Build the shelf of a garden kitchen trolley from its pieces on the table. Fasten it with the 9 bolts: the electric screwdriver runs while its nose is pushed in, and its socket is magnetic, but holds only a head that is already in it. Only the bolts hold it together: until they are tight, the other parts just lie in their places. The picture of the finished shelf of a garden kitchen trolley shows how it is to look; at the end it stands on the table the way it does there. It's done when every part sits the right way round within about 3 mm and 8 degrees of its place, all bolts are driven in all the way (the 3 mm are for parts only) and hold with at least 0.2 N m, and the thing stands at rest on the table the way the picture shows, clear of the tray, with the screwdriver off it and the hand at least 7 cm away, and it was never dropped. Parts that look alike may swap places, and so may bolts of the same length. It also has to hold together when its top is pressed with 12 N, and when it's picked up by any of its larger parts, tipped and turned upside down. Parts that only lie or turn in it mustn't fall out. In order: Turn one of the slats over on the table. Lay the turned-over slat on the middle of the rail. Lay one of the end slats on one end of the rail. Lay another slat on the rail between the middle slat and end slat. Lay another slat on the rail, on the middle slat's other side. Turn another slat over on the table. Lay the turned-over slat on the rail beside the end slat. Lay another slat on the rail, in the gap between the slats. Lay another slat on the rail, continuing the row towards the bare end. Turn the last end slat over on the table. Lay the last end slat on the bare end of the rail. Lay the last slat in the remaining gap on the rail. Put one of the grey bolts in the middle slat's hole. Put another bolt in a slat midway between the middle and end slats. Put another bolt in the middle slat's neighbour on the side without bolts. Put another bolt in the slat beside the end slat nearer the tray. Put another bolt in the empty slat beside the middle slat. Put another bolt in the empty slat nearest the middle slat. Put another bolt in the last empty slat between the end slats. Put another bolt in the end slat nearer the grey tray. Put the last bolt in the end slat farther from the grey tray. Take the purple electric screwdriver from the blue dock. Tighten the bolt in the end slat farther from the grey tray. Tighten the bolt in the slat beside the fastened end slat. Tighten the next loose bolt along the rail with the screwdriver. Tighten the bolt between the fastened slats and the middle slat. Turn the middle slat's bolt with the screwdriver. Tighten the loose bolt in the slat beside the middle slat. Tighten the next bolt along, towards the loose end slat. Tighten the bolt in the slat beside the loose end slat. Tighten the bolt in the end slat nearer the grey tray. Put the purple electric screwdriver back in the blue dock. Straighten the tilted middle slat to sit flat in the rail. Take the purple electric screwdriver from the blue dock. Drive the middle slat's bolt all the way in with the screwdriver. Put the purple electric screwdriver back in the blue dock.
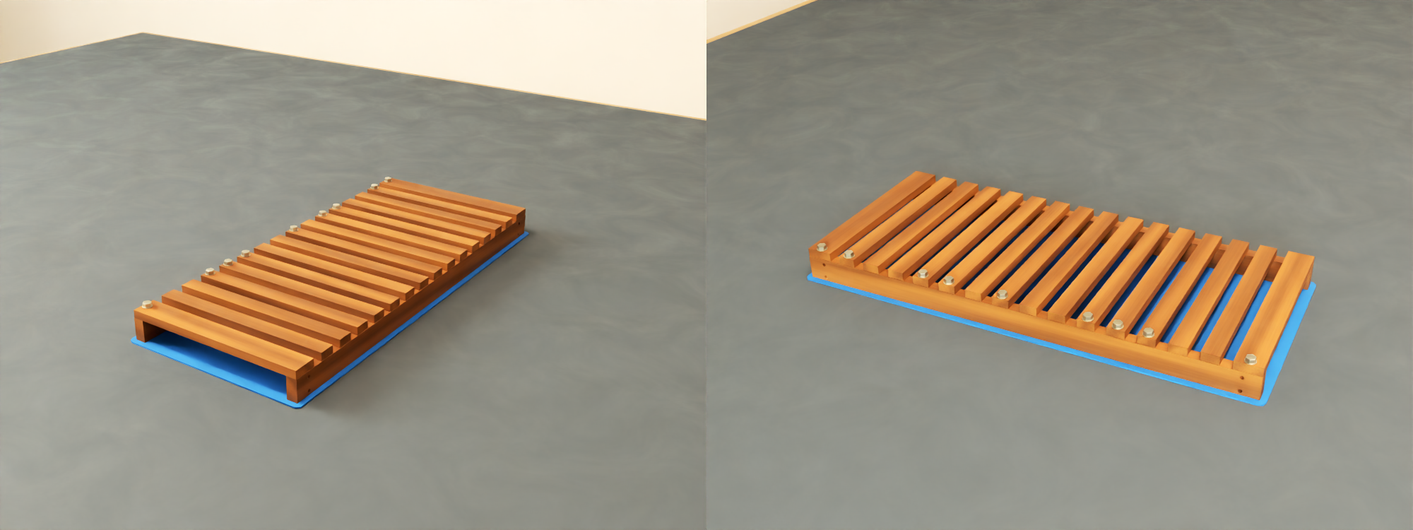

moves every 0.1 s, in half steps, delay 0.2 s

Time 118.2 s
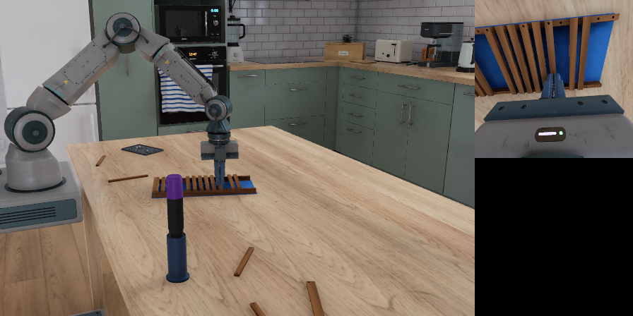C515 R487622619502600499599499512002e418510631

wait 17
R499506499
R499500499
R497492500
R493480504
R485468513500500500505
R468464525
R449464537500502500505
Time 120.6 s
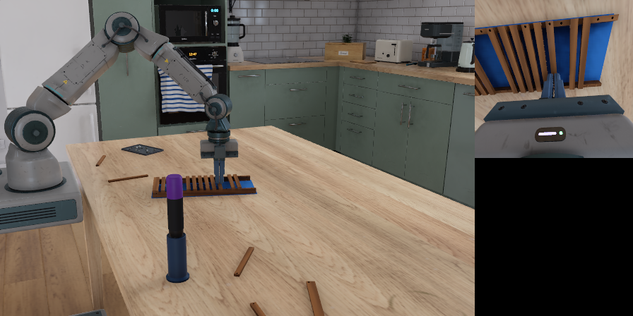C515 R486619619501600499599499512002e415507631

R430472547
R419480553
R417486559
R415486560501500501505
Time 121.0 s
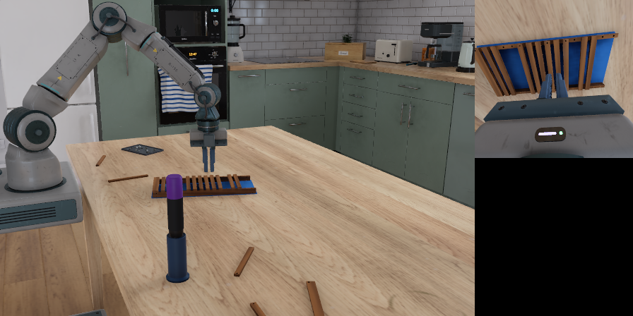C515 R475612627502600499599499511008e402499633

R415484560
R415482560500500500503
R417484562
R417486562499500501504
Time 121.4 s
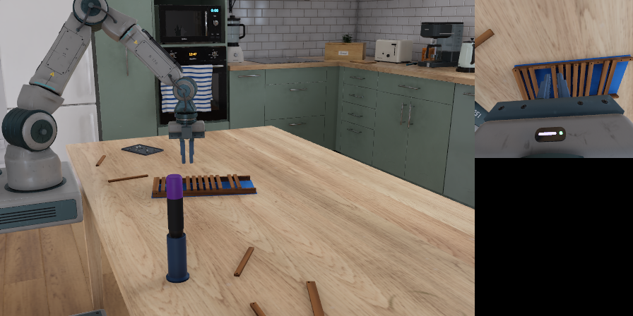C515 R457609640502600500599499511016e387492634

R418486563
R418484566501502501504
R418488569
R418492571500500500504
